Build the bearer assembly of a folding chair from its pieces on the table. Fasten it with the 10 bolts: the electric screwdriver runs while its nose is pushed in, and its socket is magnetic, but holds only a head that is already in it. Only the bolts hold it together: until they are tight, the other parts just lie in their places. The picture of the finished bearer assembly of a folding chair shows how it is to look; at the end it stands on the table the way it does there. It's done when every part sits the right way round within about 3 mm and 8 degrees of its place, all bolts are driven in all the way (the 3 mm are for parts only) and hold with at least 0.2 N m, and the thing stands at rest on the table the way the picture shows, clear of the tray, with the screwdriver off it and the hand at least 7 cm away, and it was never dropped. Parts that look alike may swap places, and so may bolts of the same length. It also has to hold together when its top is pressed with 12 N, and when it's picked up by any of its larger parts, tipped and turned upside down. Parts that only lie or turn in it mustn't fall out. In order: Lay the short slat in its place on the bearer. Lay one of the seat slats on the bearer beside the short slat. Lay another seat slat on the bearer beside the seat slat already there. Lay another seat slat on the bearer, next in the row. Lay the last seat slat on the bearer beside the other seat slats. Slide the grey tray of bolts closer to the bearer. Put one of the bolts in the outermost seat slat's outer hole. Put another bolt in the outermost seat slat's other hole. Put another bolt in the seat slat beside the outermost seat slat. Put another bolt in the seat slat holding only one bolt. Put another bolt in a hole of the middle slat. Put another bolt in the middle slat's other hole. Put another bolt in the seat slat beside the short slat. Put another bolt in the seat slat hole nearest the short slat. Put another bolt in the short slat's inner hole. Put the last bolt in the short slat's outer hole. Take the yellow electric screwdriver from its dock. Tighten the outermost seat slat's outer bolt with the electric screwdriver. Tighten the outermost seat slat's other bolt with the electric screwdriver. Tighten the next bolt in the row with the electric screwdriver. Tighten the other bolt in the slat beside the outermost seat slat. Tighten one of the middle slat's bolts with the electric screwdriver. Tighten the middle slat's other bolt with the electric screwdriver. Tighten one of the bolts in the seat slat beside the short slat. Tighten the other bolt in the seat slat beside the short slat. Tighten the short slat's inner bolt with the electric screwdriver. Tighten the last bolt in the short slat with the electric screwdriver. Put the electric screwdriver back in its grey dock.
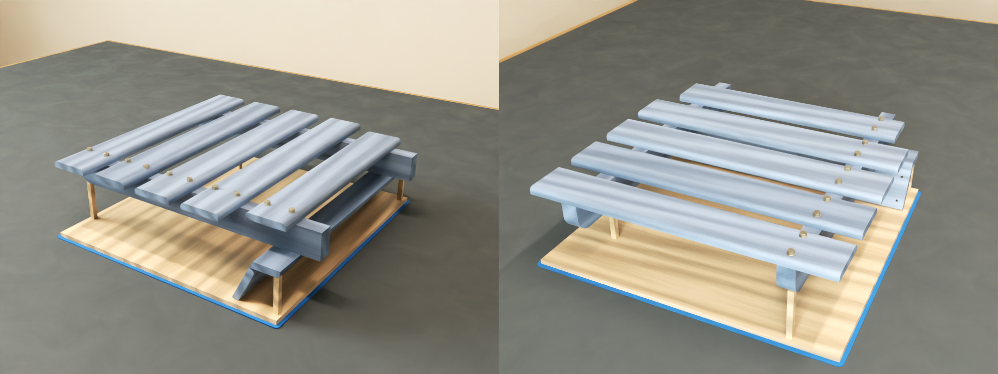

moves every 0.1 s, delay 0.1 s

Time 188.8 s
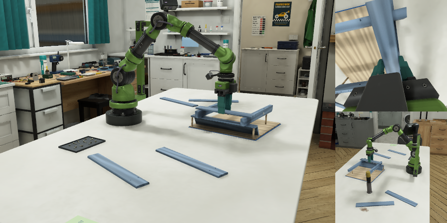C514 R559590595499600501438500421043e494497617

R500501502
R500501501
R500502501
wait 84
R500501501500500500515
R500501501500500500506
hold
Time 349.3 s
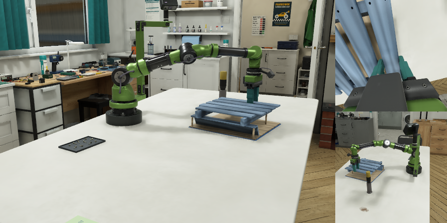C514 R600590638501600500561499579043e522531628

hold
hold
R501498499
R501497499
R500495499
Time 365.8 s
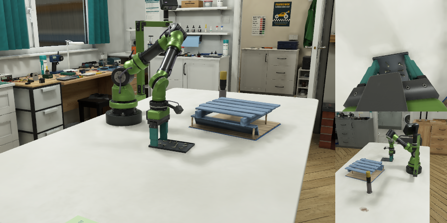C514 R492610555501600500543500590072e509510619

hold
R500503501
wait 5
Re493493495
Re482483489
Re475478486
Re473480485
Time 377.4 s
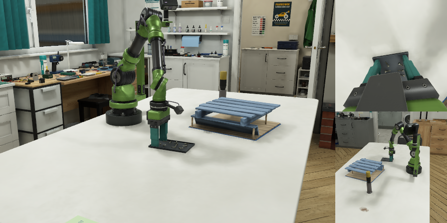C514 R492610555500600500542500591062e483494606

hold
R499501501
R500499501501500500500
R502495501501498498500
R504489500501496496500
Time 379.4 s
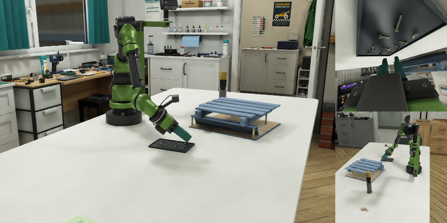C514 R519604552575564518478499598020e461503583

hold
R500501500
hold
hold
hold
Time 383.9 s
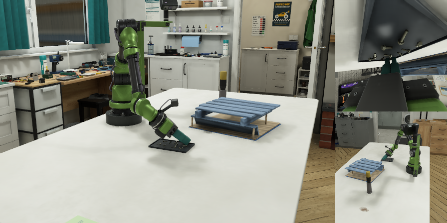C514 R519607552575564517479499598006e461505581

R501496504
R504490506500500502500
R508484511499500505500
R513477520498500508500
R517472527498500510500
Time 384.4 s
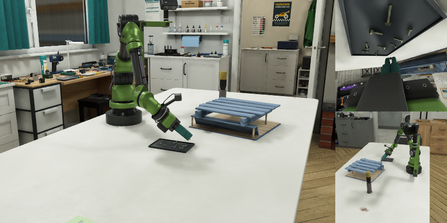C514 R522601557571569516479499598006e464497590

R521468532498500511500
R523467535497499512500
R524467536497499513500
R523468535498500513500
R524470535498500512500
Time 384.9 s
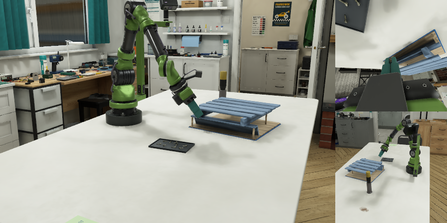C514 R534583575553584512478499598006e467485615

R525473536497501512500
R526477537497501513500
R525481539498500513500
R523485542498500512500
R523488545498500512500
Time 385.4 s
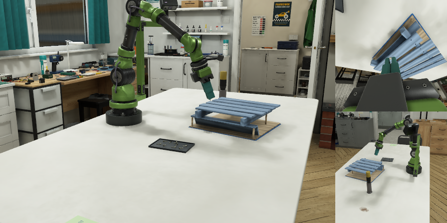C514 R547572596532595507478500598006e469482627

R525489545497500513500
R526490544497501513500
R525491543497501512500
R524493543498500512500
R522497545498500512500
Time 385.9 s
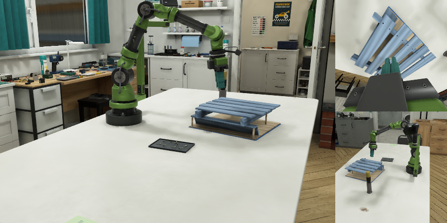C514 R561566619509600501479500598006e483487632

R520502546497500513500
R519509547497500513500
R518515546497500512500
R517519546498500512500
R516521544498499512500
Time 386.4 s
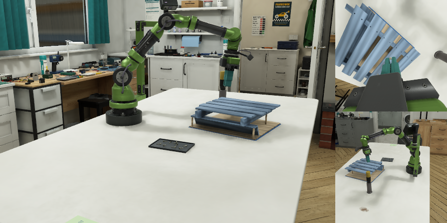C514 R572572643485599496480501598006e504501641

R515522541498499511500
R514522536498500510500
R512519527498500508500
R509515519499500505500
R505511509
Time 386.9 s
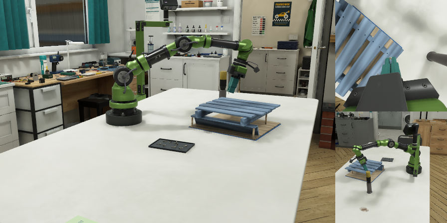C514 R579582660469595492479501598006e520527651

R502509503
R501505500
R501503499
hold
R500500499500500501500
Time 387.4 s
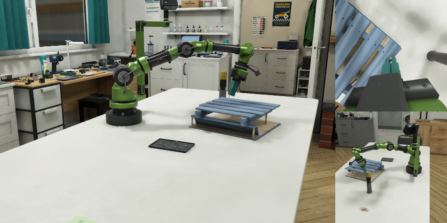C514 R579585661469595493479501598006e520529652

hold
hold
hold
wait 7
R500502500
R500503500
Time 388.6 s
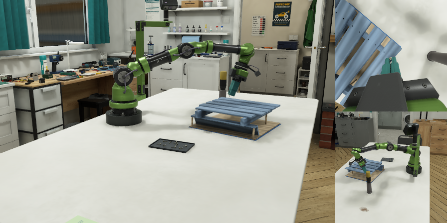C514 R579585661468594493479501598006e521530652

R501503500
R501502500
R501502500
R501503500
R500502500
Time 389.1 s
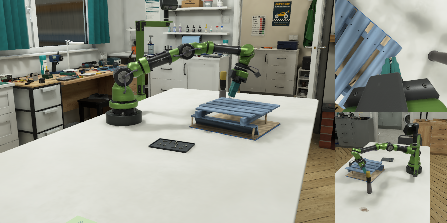C514 R580586661468594493479500598006e521531652

R499502500
R498502499
R497502498
R498502497
R499501497
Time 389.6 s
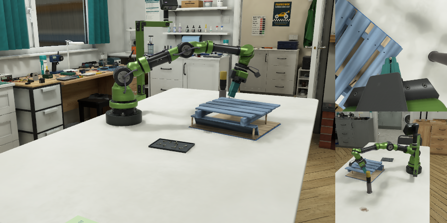C514 R579587660468594493479500598006e520529651

R501500497
hold
R502501499
hold
R501500499499500499500
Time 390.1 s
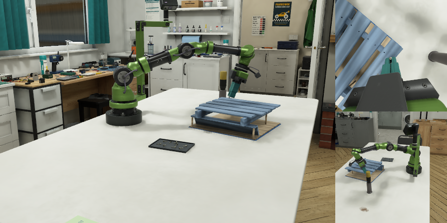C514 R579587660467594493479500598006e521530651

R500500499
R500501499
R501502499
hold
hold
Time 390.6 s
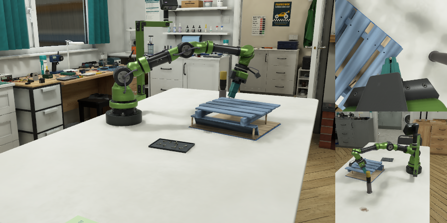C514 R579587660468594493479500598006e521529651

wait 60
R500501499500500500514
R500501499500500500506
hold
hold
hold
hold
hold
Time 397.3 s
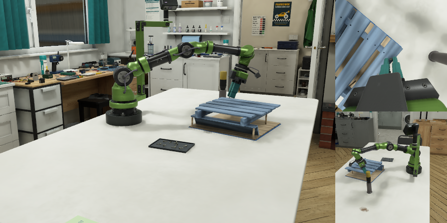C514 R579587660468594493479500598011e521529651

R501500498
R500498498
R498494496501499499500
R494490493502498498500
R487487485504497497500e483460482
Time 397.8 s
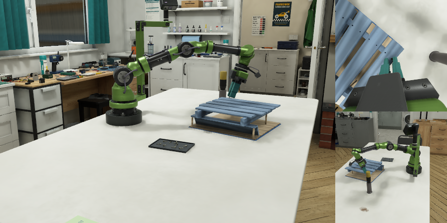C514 R579586658469595493478500598012e519524650

R480486477507496495500
R474486471509495494500
R470488467509494493500
R469488465510493492500
R470487464510493492508
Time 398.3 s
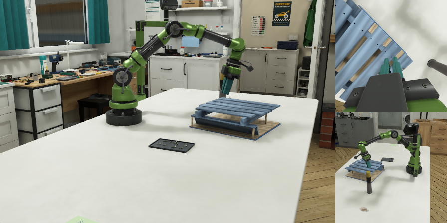C514 R566579644479598504469489594012e500498635

R470490462509493492500
R470494460509494492500
R470498459509494492500
R471501459509493491500
R470504459508493491500
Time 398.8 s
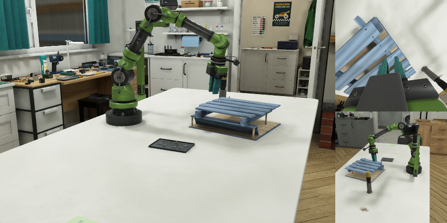C514 R549575624494598520455479587020e481487626

R469505459508493491500
R470507458508493490500
R471509457508493490500
R471508458508493490500
R471506458507493490500
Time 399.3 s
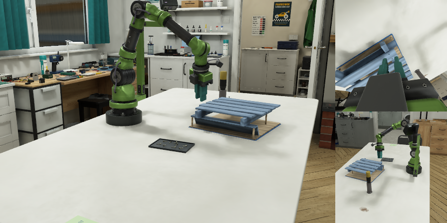C514 R533579602509593536440476576020e472485618

R473507458507494489500
R474509459507494489500
R474513459507493489500
R474517460506493488500
R475519460506494488500e491521458
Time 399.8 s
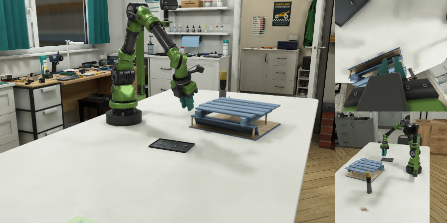C514 R518584580522584550427481566020e470491602

R475520460506495488500
R475520461506495488500
R475521464505495488500
R478523467505495489500
R480523469504496490500e491536467
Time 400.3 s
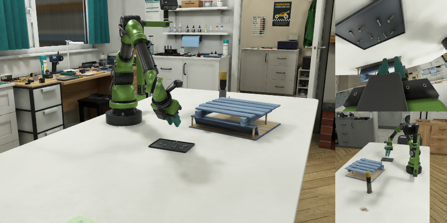C514 R505594560535571561418491557020e462507579

R485521475503497491500
R489517483502498494500e500525483
R494512490501499497500
R498507496e506507497
R499503499
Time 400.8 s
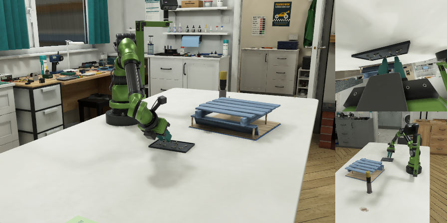C514 R498603550540563566415499553020e462519571

R500501500
hold
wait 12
R500501500500500500492
R499503500
R498506500
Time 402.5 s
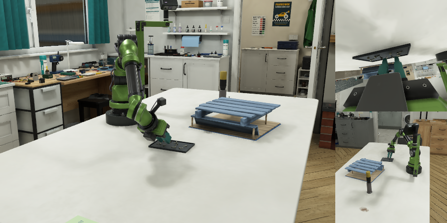C514 R498604550540564566415499553020e462519571

R498506500
R500505499
R500504499
R500503500
R500502500
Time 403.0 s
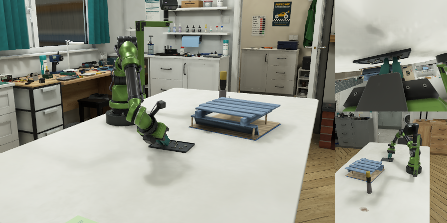C514 R498607549540564566415499553012e462521570

hold
R500501500
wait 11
R500501500500500500488
hold
hold
hold
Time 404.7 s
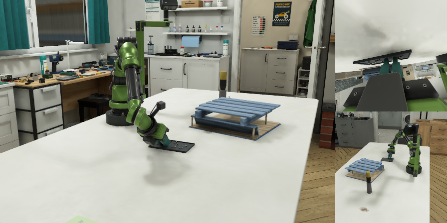C514 R498607549541563566415499553012e462521570

hold
hold
R500500501
R500498502500500501500
R502494505500501502500
R506489510500502504500
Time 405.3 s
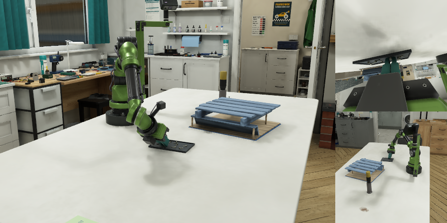C514 R498607550540564566415498553006e463519571

R511483517499503507500
R516478525498504511500
R518475532498506514500
R519474536497507515500
R521475537497508515500
